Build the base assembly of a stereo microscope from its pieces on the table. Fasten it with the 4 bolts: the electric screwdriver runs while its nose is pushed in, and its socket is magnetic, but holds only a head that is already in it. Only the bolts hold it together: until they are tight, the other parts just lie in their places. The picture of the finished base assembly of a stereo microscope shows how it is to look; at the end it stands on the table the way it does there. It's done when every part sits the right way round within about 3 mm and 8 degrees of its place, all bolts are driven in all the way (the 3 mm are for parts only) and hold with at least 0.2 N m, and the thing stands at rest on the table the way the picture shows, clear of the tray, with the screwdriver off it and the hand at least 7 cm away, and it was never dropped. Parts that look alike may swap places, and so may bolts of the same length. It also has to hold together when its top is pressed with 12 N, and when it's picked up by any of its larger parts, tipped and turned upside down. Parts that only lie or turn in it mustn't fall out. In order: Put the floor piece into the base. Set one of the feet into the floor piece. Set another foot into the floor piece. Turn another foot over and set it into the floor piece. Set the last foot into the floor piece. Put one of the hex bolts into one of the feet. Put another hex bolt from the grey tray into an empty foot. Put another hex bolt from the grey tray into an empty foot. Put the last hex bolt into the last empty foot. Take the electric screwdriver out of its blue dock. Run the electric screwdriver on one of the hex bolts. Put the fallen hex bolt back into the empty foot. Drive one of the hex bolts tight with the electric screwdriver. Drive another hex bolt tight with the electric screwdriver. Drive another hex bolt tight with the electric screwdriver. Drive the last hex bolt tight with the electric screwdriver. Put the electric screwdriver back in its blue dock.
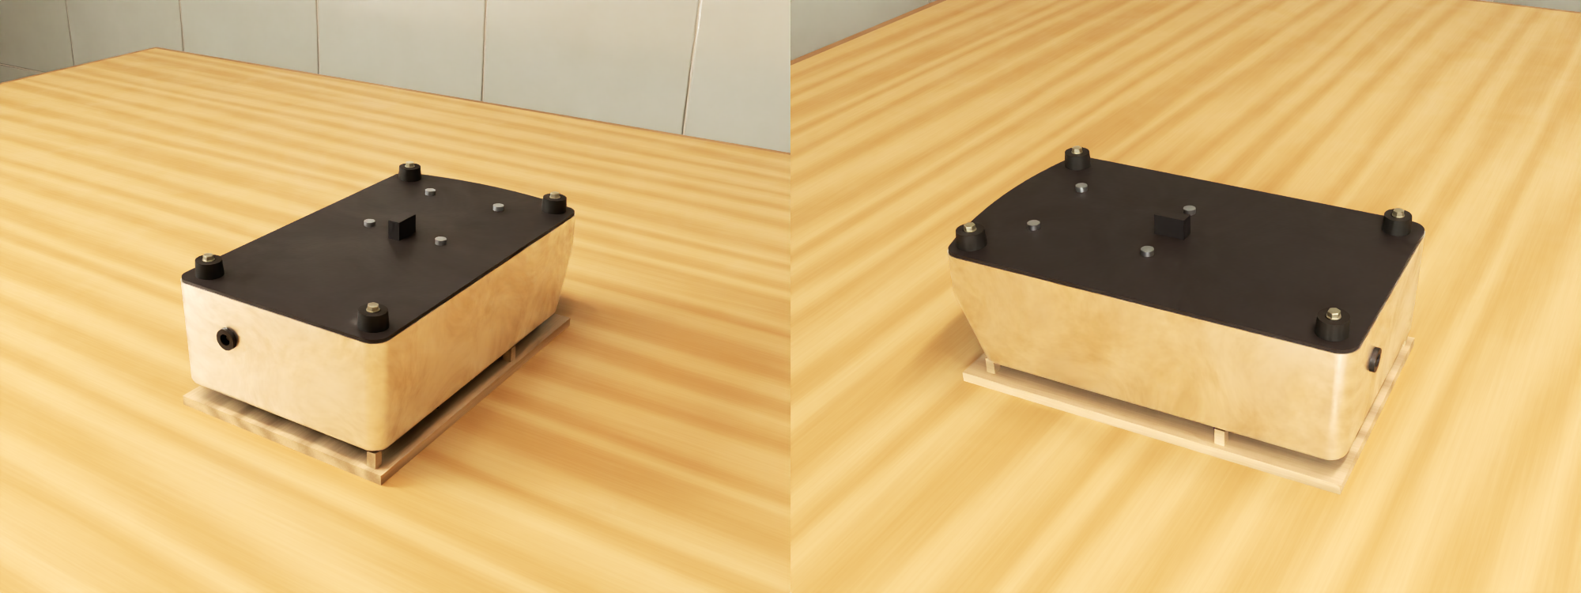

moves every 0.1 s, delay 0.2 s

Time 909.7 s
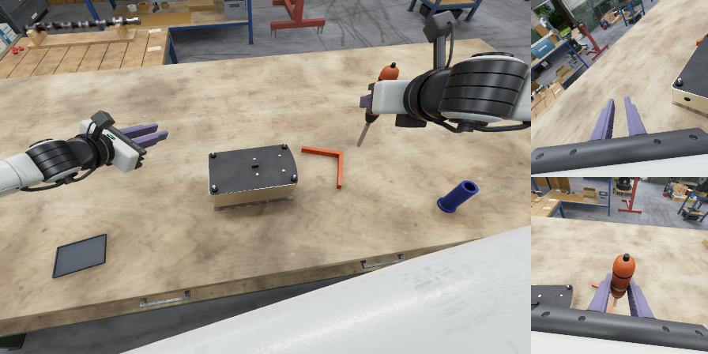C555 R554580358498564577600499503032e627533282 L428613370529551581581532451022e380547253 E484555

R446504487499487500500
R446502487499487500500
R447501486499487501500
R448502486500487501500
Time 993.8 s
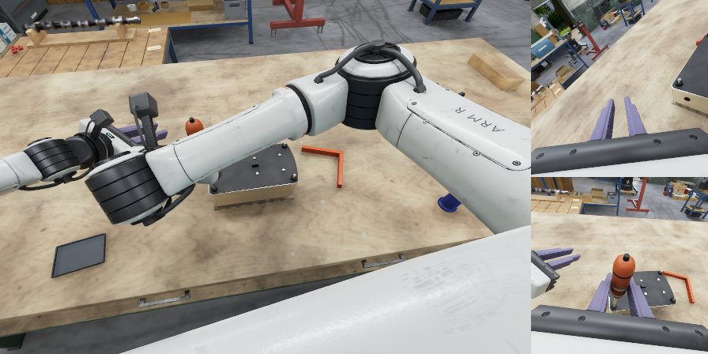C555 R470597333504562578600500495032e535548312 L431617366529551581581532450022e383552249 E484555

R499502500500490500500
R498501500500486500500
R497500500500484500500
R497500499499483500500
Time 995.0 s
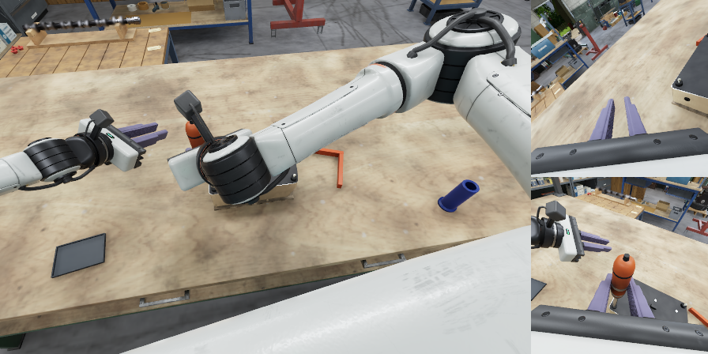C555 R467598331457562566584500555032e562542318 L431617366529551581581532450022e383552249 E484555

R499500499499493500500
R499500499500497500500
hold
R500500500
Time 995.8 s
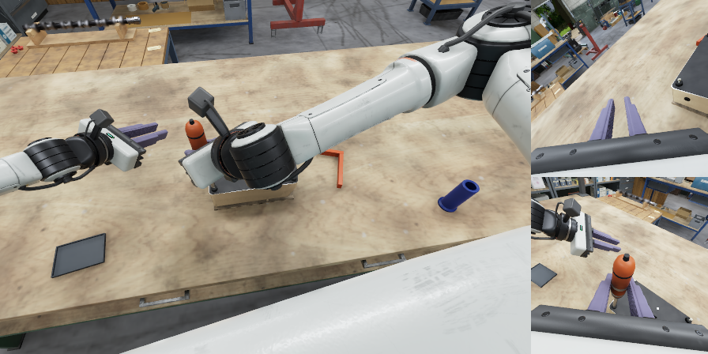C555 R467598331448562559574499567032e571540317 L431617366529551581581532450022e383552249 E484555

hold
hold
hold
hold
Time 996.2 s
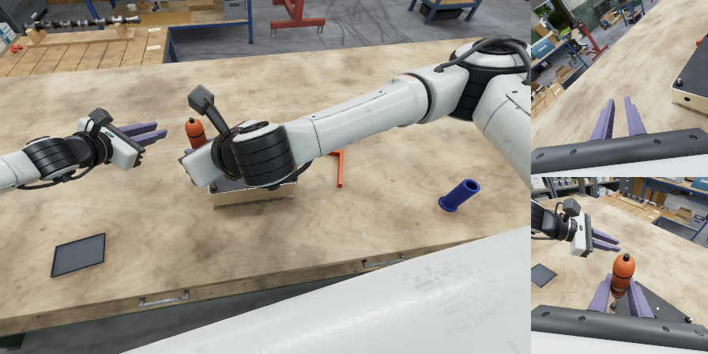C555 R467597331448562559575499567032e573548316 L431616366529551581581532450022e383551249 E484555

hold
hold
hold
hold
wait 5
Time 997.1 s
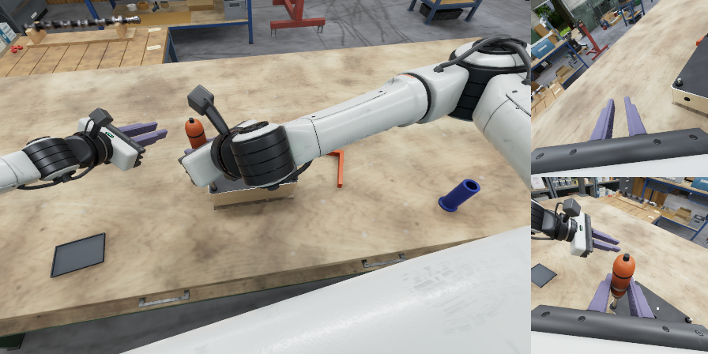C555 R467597331448562559575499567032e573548316 L431616366529551581581532450022e383551249 E484555

R500501500
hold
R500500500
hold
R500501500
hold
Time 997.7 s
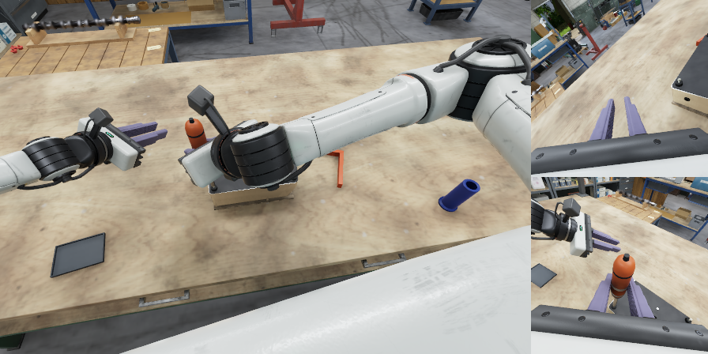C555 R467597331448562559575499567032e573548317 L431616366529551581581532450022e383551249 E484555

R500500499
hold
hold
hold
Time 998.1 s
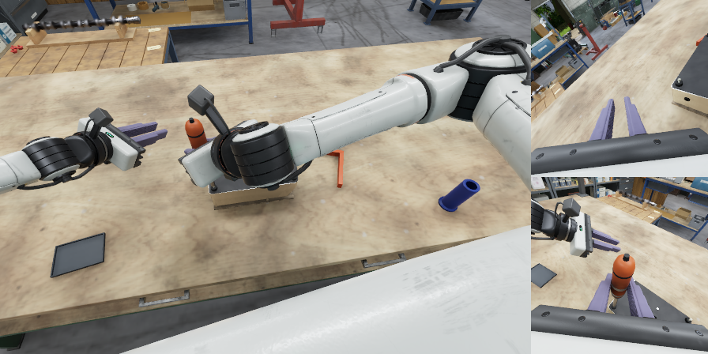C555 R467597331448562559575499567032e573548317 L431616366529551581581532450022e383552249 E484555

hold
hold
hold
hold
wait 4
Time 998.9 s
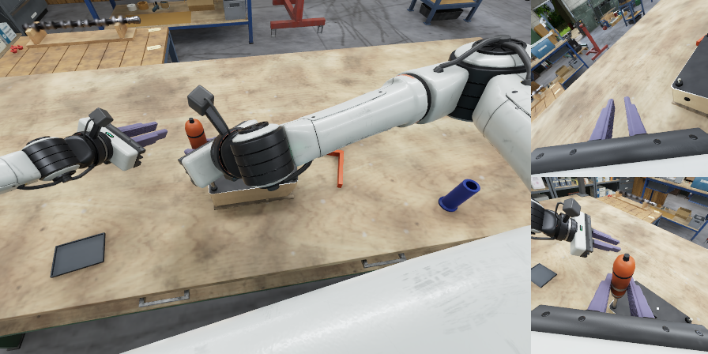C555 R467597331448562559575499567032e573548316 L431616366529551581581532450022e383551249 E484555

hold
hold
hold
hold
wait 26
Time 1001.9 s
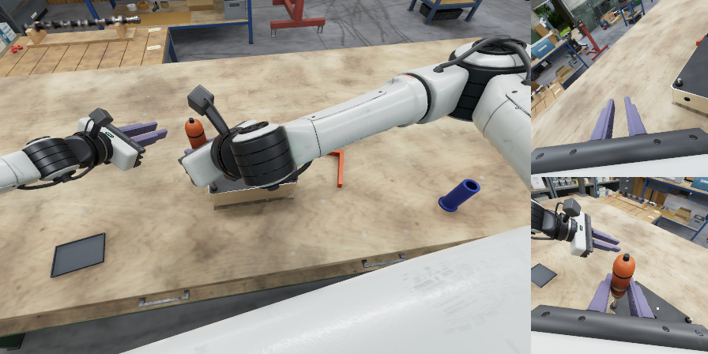C555 R467597331448562559575499567032e573548316 L431616366529551581581532450022e383551249 E484555

hold
hold
hold
hold
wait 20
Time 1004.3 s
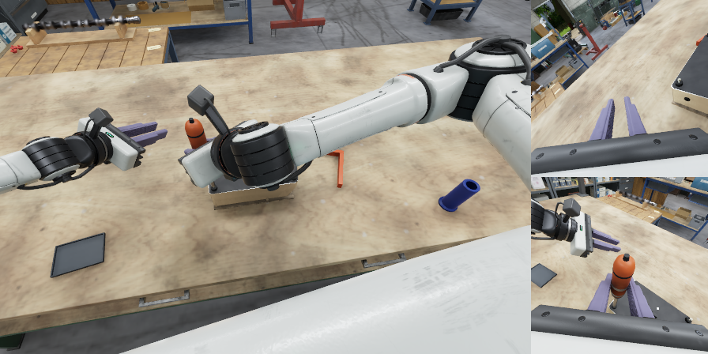C555 R467597331448562559575499567032e573548316 L431616366529551581581532450022e383551249 E484555

hold
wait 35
R500502500
R500503500
R500504500
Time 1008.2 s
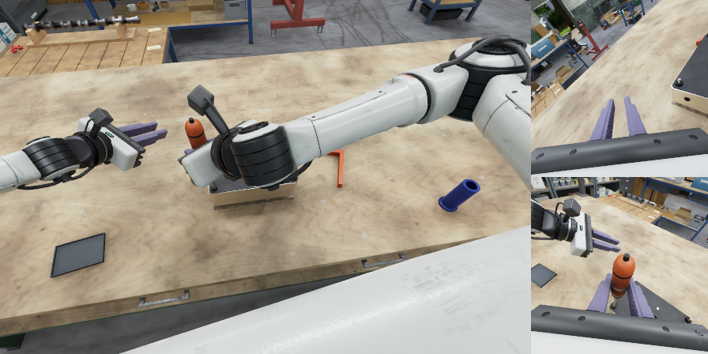C555 R467597331448562559575499567032e573548316 L431616366529551581581532450022e383551249 E484555

R500504500
R500504500
R501504499
R501505499
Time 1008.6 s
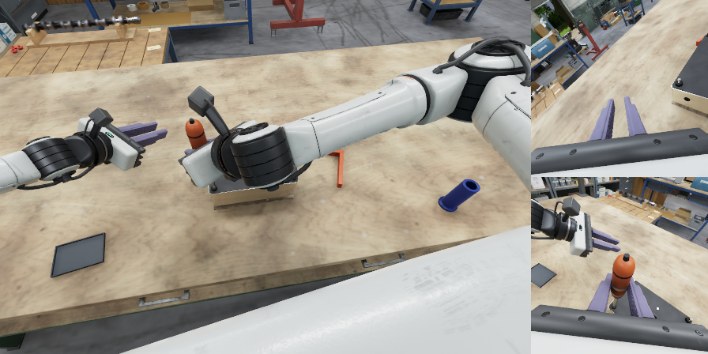C555 R467598331448562559575499567032e573549317 L431616366529551581581532450022e383552249 E484555

hold
hold
hold
R500505500
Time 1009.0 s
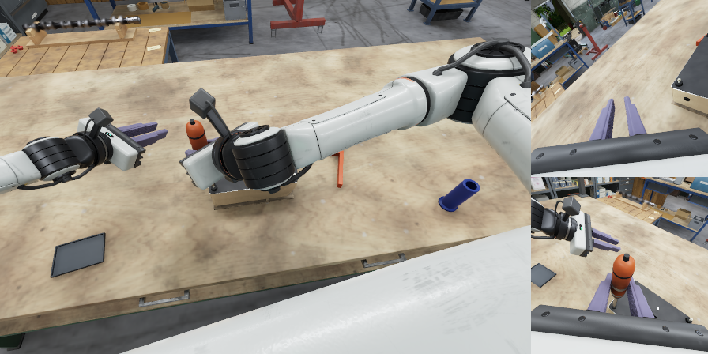C555 R467598331448561559575499567032e573549316 L431616366529551581581532450022e383552249 E484555

hold
hold
hold
hold
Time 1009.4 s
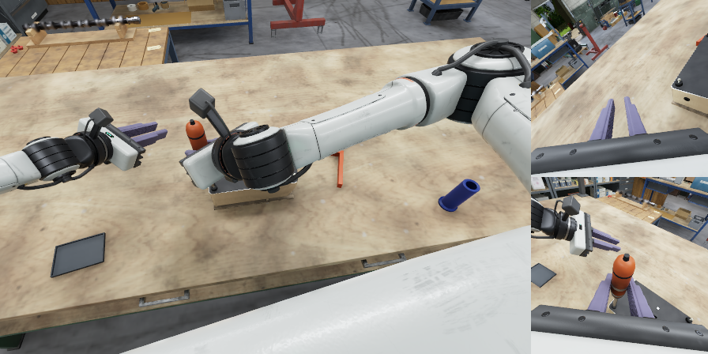C555 R467598331448561559575499567032e573549316 L431616366529551581581532450022e383552249 E484555

hold
Re507551485
hold
hold
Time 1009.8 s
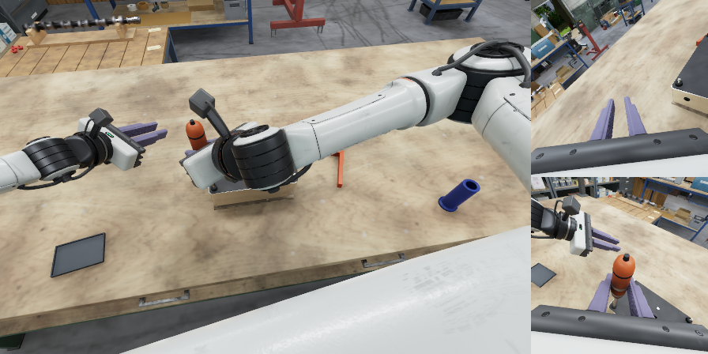C555 R467598331448562559574499567032e573549316 L431616366529551581581532450022e383552249 E484555

R501504500
hold
R500505500
R500505500
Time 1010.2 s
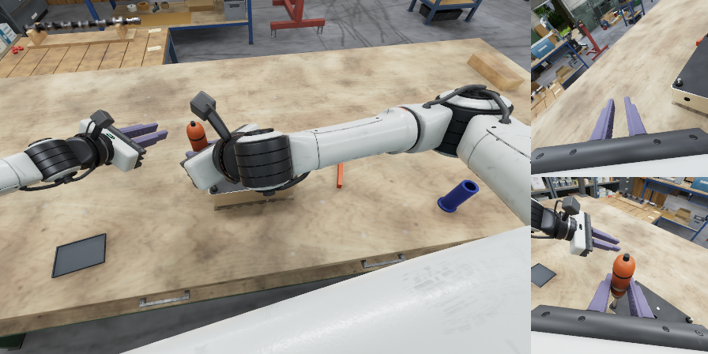C555 R463594335448561559574499567032e571557317 L428612370529551581581532451022e380547253 E484555

R500506500
hold
hold
hold
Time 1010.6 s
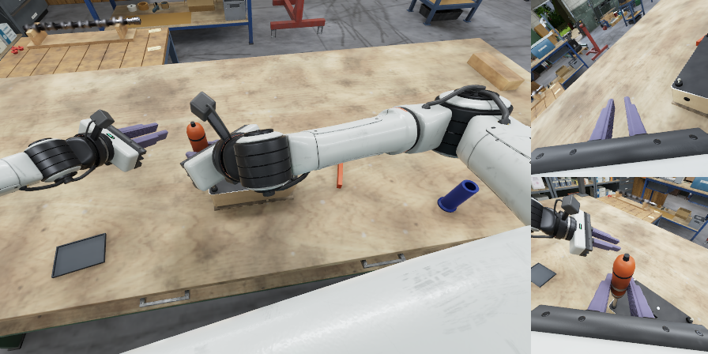C555 R463594335448562559575499567032e571557317 L428612370529551581581532451022e380547253 E484555

R500506500
hold
hold
hold
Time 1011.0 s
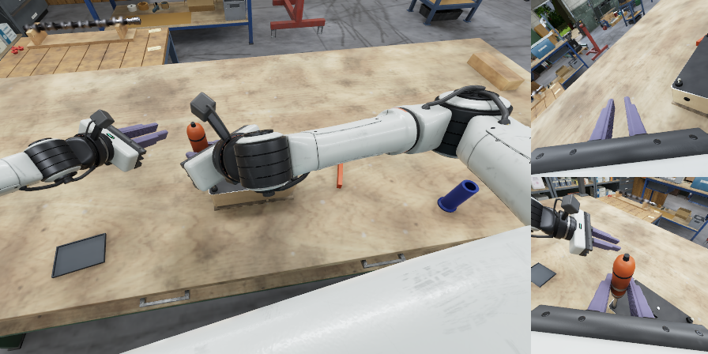C555 R463594335448562559575499567032e571558317 L428612370529551581581532451022e380547253 E484555

R500506500
hold
hold
hold
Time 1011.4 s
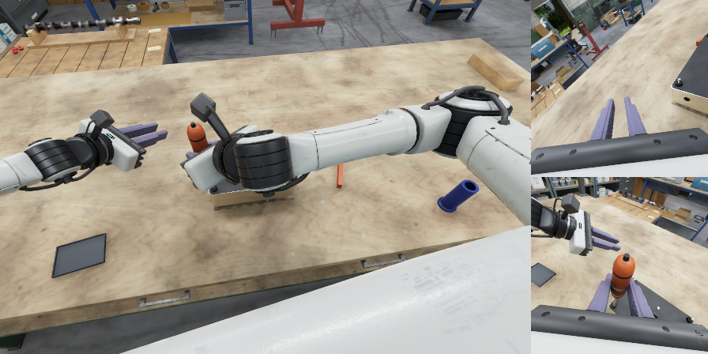C555 R463594335448562559575499567032e571558317 L428612370529551581581532451022e380547253 E484555

R500506500
hold
hold
hold
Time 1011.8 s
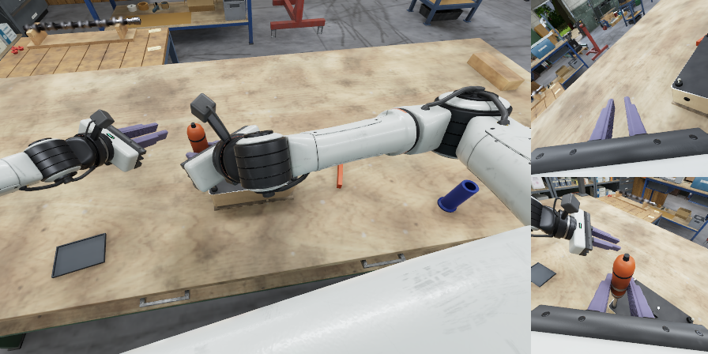C555 R463594335448562559575499567032e571558317 L428612370529551581581532451022e380547253 E484555

R500506500
hold
hold
hold
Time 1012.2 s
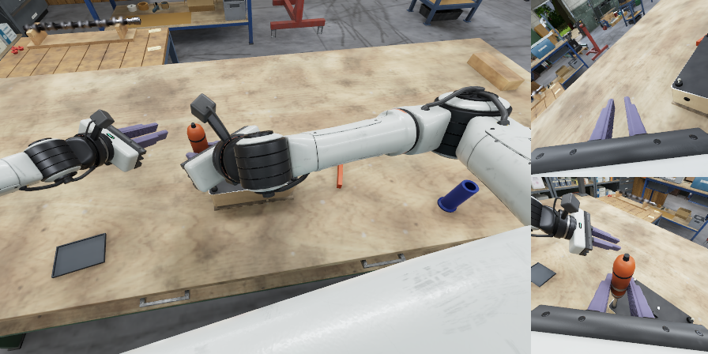C555 R463595335448562559575499567032e571558317 L428612370529551581581532451022e380547253 E484555

hold
R500506500
hold
hold
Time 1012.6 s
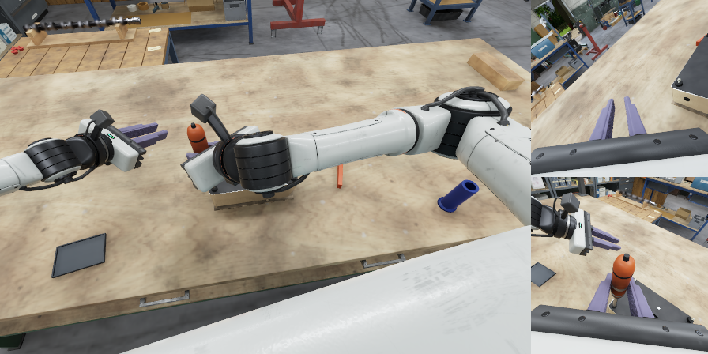C555 R463595335448562559575499567032e571558317 L428612370529551581581532451022e380547253 E484555

hold
R500506500
hold
hold
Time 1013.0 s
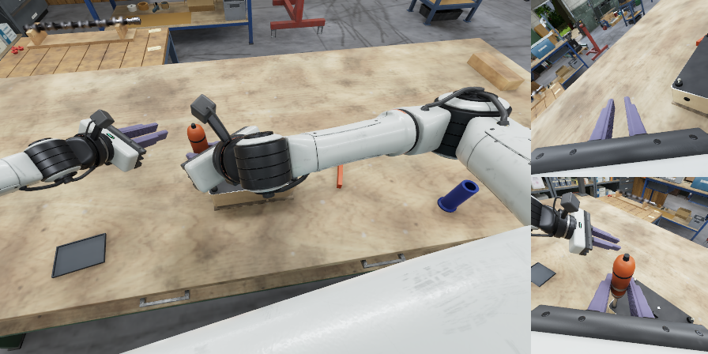C555 R463595335448562559575499567032e571558317 L428612370529551581581532451022e380547253 E484555

hold
R500506500
hold
hold
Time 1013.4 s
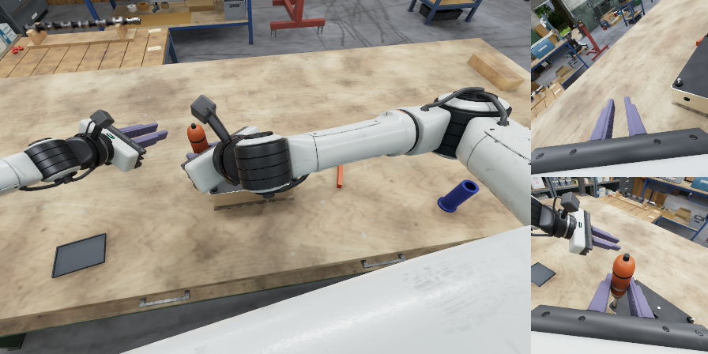C555 R463595335448562559575499567032e571558316 L428612370529551581581532451022e380547253 E484555

hold
R500506500
hold
hold
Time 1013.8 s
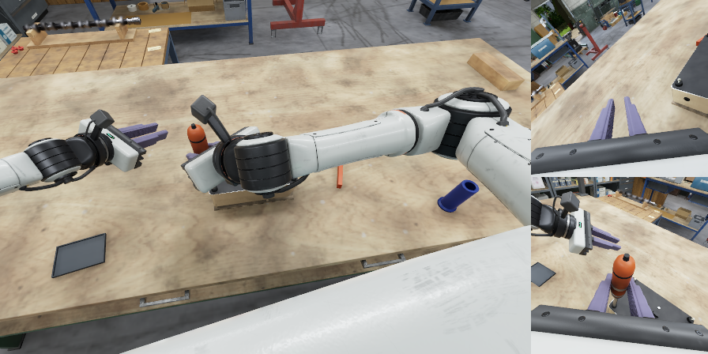C555 R463595335448562559575499567032e571558316 L428612370529551581581532451022e380547253 E484555

hold
R500506500
hold
hold
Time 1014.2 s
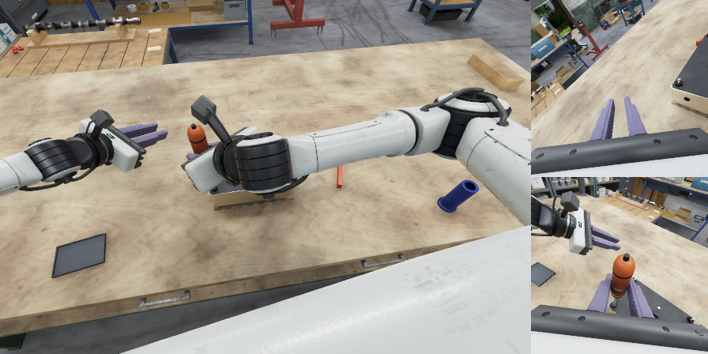C555 R463595335448562559575499567032e571558316 L428612370529551581581532451022e380547253 E484555

hold
R500506500
hold
hold
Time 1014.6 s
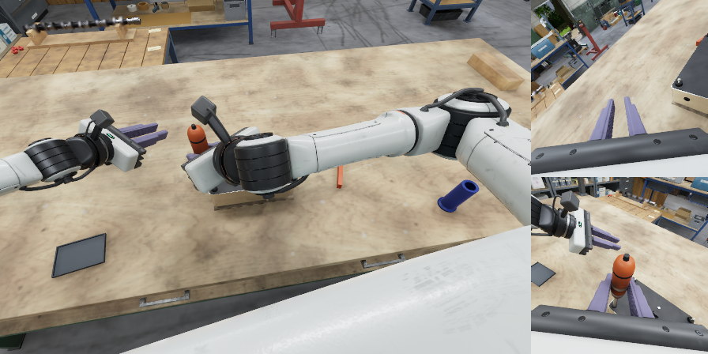C555 R463595335448562559575499567032e571558316 L428612370529551581581532451022e380547253 E484555

hold
hold
hold
hold
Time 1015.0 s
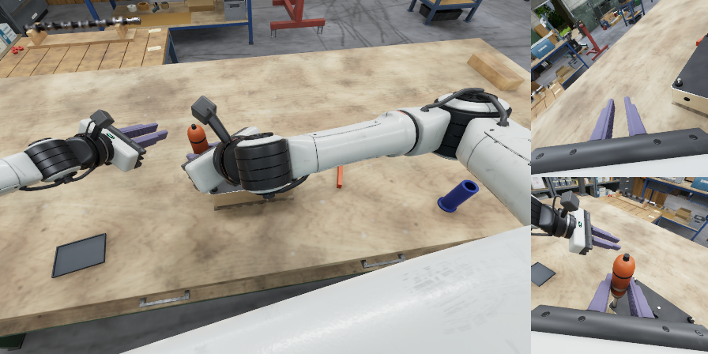C555 R463595335448562559574499567032e571558316 L428612370529551581581532451022e380547253 E484555

hold
hold
Re499564468
hold
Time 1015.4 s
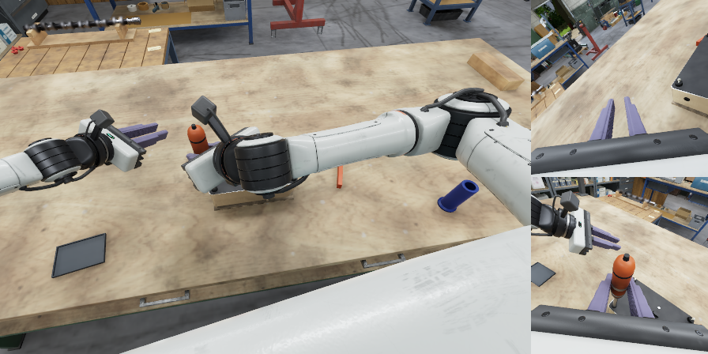C555 R463595335448562559575499567032e571558316 L428612370529551581581532451022e380547253 E484555

hold
R501505500
R500505500
hold
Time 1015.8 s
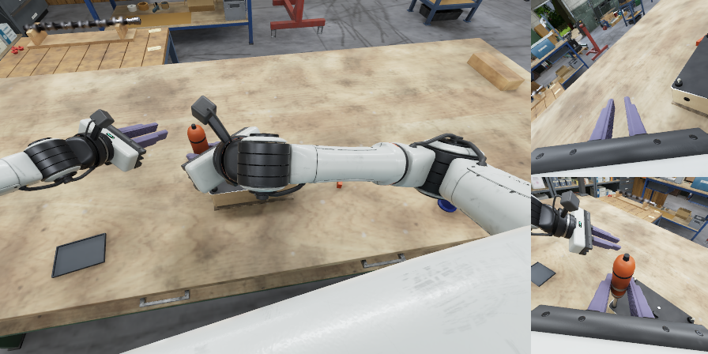C555 R467601331448561559575499567032e574579305 L431617366529551581581532450022e383552249 E484555

R500506500
hold
hold
hold
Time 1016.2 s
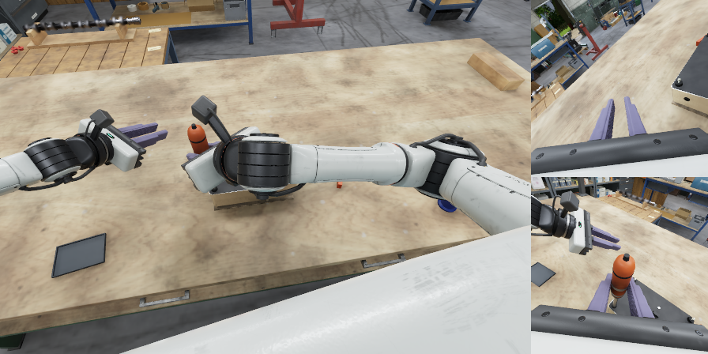C555 R467601331448561559575499567032e574579305 L431617366529551581581532450022e383552249 E484555

hold
hold
hold
hold
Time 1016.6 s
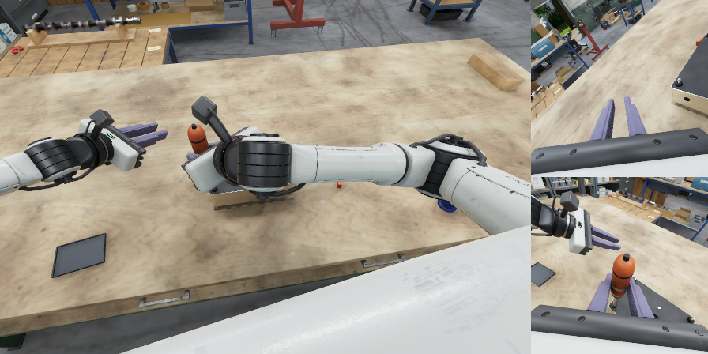C555 R467601331448561559575499567032e574579305 L431617366529551581581532450022e383552249 E484555

hold
hold
hold
hold
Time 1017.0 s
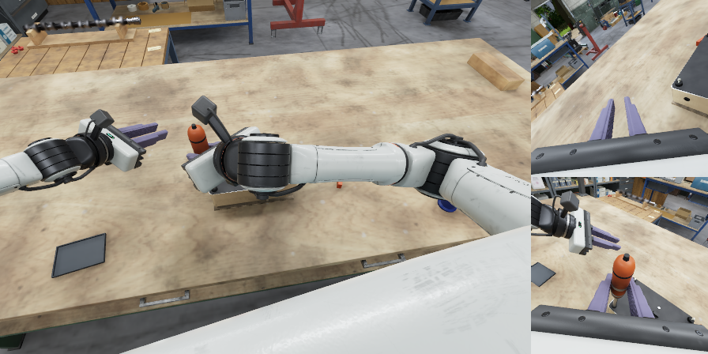C555 R467601331448561559575499567032e574579305 L431617366529551581581532450022e383552249 E484555

hold
hold
hold
hold
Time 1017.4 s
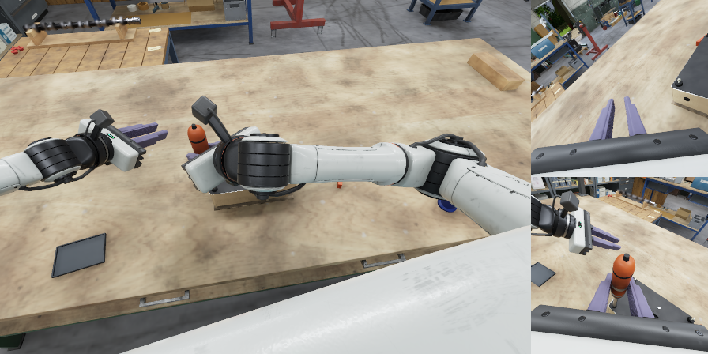C555 R467601331448561559575499567032e574579305 L431617366529551581581532450022e383552249 E484555

hold
hold
hold
hold
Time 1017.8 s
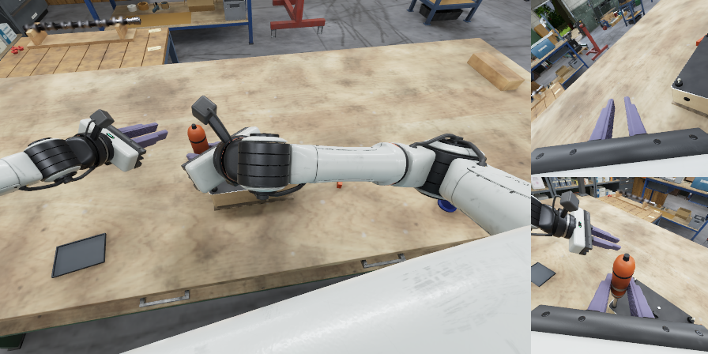C555 R467601331448561559575499567032e574579305 L431617366529551581581532450022e383552249 E484555

hold
hold
hold
hold
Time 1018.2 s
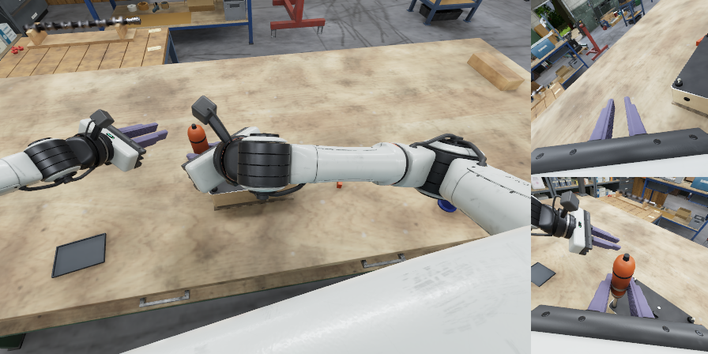C555 R467601331448561559575499567032e574579305 L431617366529551581581532450022e383552249 E484555

hold
hold
hold
hold
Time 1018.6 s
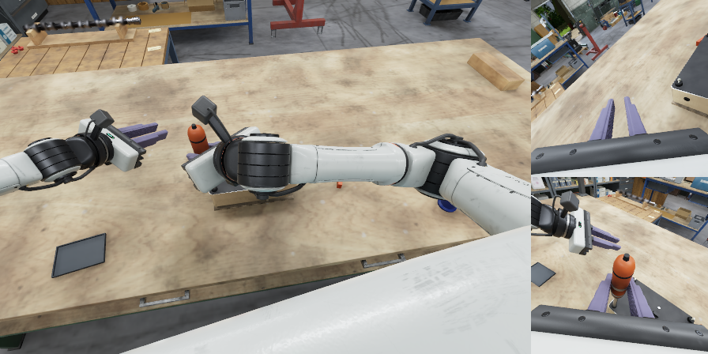C555 R467601331448561559575499567032e574579305 L431617366529551581581532450022e383552249 E484555

hold
hold
hold
hold
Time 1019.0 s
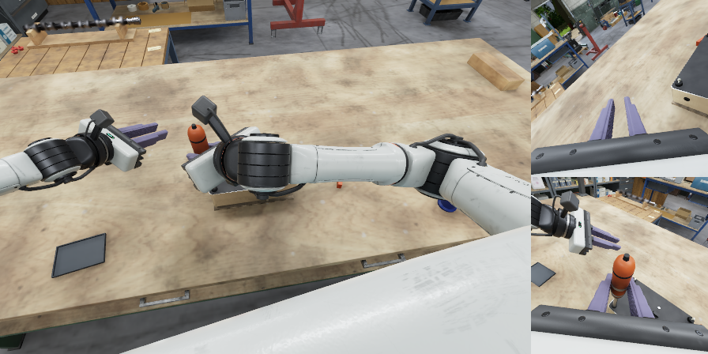C555 R467601331448561559575499567032e574579305 L431617366529551581581532450022e383552249 E484555

hold
hold
hold
hold
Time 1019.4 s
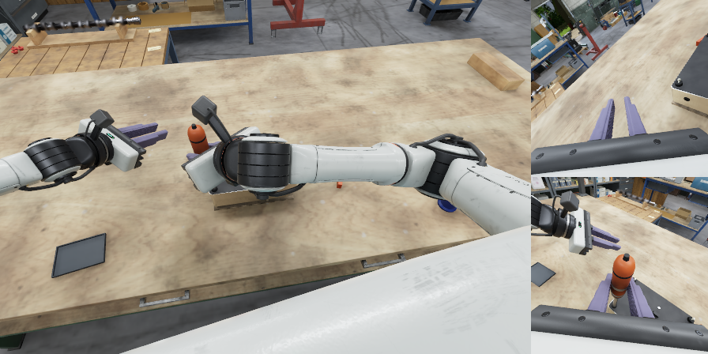C555 R467601331448561559575499567032e574579305 L431617366529551581581532450022e383552249 E484555

hold
hold
hold
hold
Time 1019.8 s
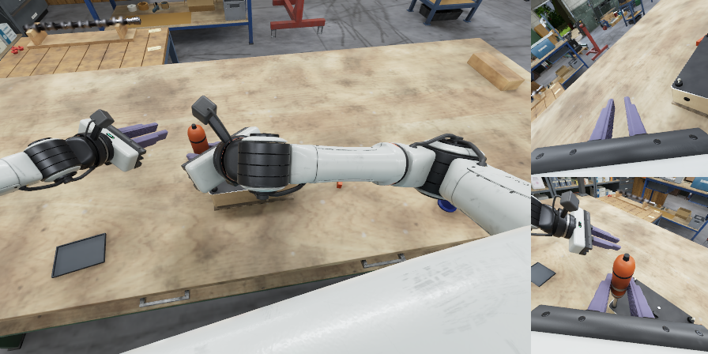C555 R467601331448561559575499567032e574579305 L431617366529551581581532450022e383552249 E484555

hold
hold
hold
hold
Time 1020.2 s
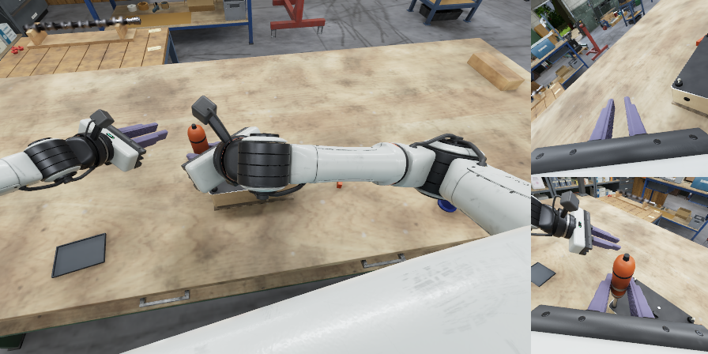C555 R467601331448561559575499567032e574579305 L431617366529551581581532450022e383552249 E484555

hold
hold
hold
hold
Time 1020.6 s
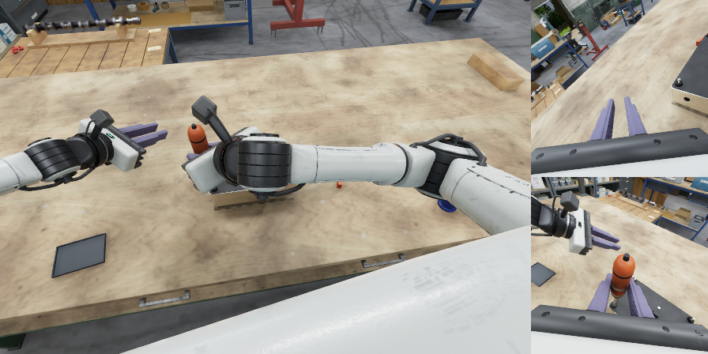C555 R467601331448561559575499567032e574579305 L431617366529551581581532450022e383552249 E484555

hold
hold
hold
hold
